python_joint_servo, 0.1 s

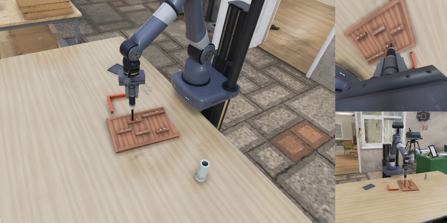R joints -6 30 94 0 55 -64, 478 48 947, 0 1 -100, 94 -34 0, 30. Torso joints 500. Base. Camera 844 817 1641, -44 -59 -68, -84 54 8
arm.servo_j([-0.111, 0.530, 1.639, 0.007, 0.967, -1.116])
arm.gripper.move(0.030)
torso.move(0.500)
base.move(0.000, 0.000, 0.000)

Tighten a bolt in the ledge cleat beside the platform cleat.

arm.servo_j([-0.111, 0.536, 1.645, 0.007, 0.957, -1.116])
arm.gripper.move(0.001)
